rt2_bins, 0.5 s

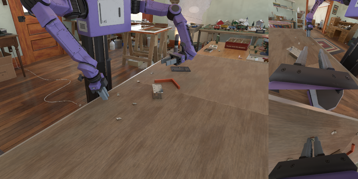R 417 -280 54, 1 39 -92, -60 74 31, 12. L 457 159 154, -21 -97 -13, -98 22 -3, 38. Base. Camera 1161 -746 524, -66 60 -45, 67 74 0

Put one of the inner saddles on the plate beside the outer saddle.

0 130 151 136 161 183 100 255 125 90 134 119 158 172 152 128 128 128
